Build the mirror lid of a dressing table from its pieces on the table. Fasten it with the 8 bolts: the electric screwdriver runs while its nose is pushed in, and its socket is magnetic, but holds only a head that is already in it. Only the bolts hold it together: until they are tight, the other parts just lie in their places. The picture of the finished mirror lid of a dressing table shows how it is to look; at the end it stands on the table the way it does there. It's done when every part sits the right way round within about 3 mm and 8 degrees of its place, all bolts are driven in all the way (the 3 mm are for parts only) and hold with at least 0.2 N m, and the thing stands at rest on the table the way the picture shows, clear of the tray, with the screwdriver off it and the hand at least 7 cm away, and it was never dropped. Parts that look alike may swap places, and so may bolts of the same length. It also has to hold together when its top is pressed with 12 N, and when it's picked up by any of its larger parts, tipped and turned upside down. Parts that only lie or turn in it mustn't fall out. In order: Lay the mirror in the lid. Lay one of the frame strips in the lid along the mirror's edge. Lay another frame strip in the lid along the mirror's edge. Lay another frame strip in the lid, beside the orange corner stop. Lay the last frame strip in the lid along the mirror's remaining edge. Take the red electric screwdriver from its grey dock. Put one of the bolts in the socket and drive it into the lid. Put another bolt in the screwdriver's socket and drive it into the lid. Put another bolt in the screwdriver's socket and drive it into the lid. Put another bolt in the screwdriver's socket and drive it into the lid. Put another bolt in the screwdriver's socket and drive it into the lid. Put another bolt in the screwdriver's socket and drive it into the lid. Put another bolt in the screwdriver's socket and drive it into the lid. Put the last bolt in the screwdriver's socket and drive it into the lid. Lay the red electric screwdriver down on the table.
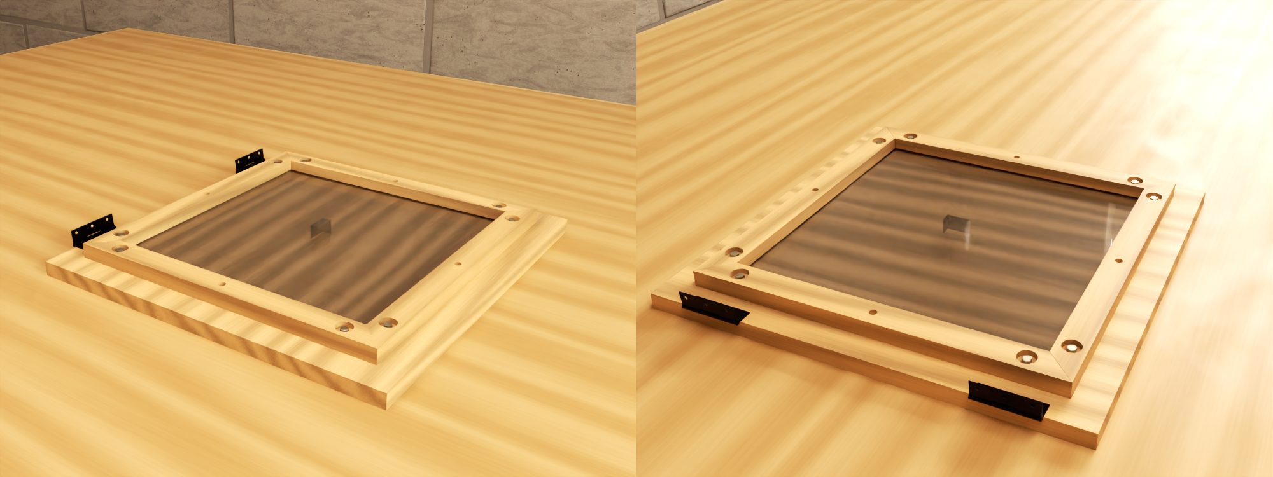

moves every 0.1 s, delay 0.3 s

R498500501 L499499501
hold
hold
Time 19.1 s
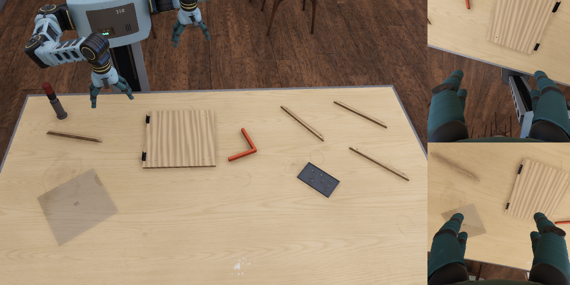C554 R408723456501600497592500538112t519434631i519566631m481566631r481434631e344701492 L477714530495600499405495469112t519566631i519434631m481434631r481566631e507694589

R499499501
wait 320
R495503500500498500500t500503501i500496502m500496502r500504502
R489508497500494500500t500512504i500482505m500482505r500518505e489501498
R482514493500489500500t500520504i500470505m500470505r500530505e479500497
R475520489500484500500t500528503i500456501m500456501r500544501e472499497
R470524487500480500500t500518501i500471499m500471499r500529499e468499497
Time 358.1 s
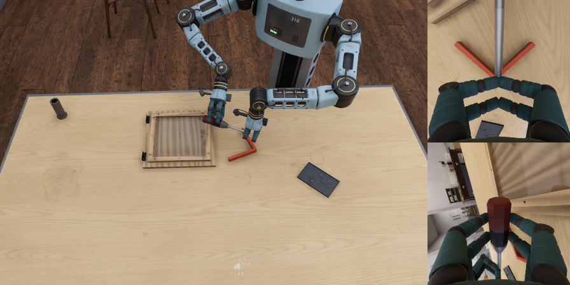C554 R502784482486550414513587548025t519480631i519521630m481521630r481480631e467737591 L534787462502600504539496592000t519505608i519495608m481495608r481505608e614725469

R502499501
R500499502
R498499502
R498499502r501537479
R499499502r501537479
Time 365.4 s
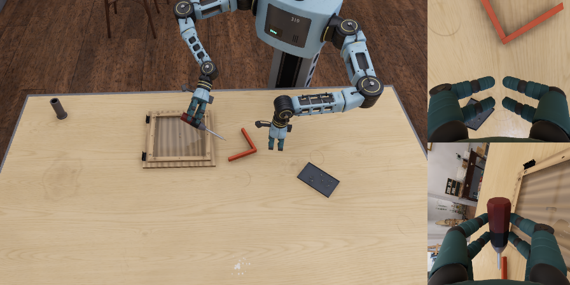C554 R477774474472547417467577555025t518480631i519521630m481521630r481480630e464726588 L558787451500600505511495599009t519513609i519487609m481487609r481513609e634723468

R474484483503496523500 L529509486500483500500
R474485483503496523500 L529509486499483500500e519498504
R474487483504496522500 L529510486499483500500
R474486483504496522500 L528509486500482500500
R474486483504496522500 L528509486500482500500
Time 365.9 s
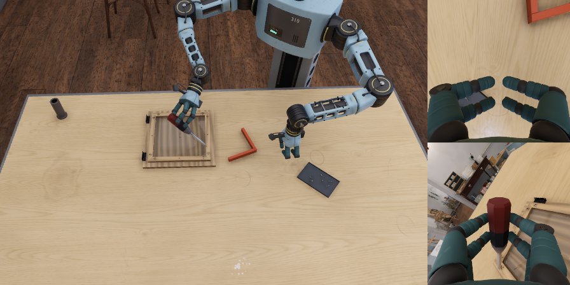C554 R464768465462541417439557555025t518480631i519521630m481521630r481480630e465721581 L571791444499600505485495599009t519513609i519487609m481487609r481513609e644724470

R473486482504495522500 L528509486500482500500
R473487483504495522500 L529508486500483500500
R473488483504495522500 L529508486500483499500
R473489484504496522500 L529507485500483499500
R474490485504496522500 L527508485500483500500
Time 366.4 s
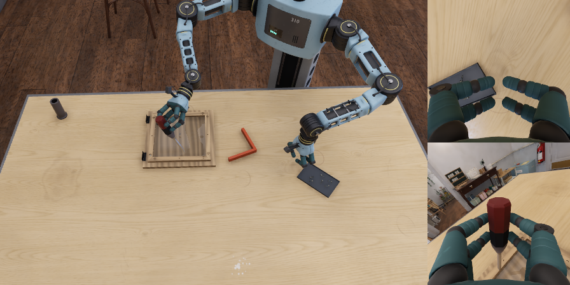C554 R450763457456532416421529553025t518480631i519521630m481521630r481480630e468718575 L585796437498600504459495591009t519513609i519487609m481487609r481513609e653724472

R478495488503496519500 L525507487500484500500
R483503491503497515500 L523506489499486500500t500499499i500501499m500501499r500499499
R489511495501498509500 L518504492499489500500t500499500i500501500m500501500r500499500
R495517498501499505500 L513503494500492500500
R499513501500500502500 L507501497
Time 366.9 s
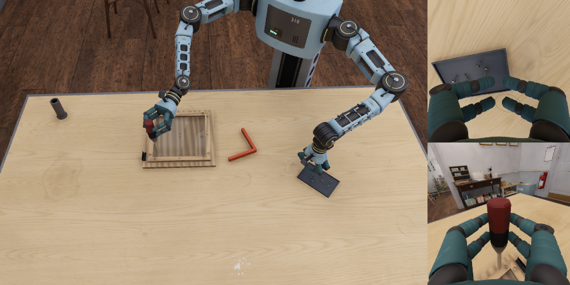C554 R437760450453522415413499548025t518480631i519521630m481521630r481480630e471718568 L598799430497600504437495577009t519513609i519487609m481487609r481513609e659724475

hold
hold
R501499502
hold
hold
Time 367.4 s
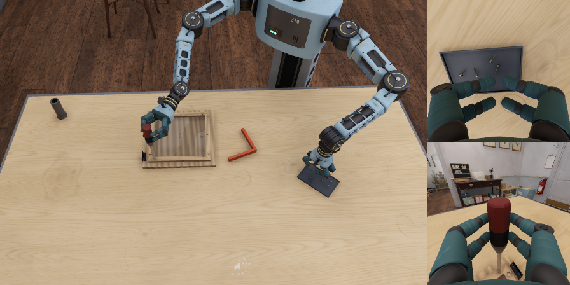C554 R435765448452520415412493548025t518480631i519521630m481521630r481480631e474723565 L602801428497600504430495571007t519512609i519488609m481488609r481512609e661724476

hold
hold
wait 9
R501501502
R501503503
R501506503
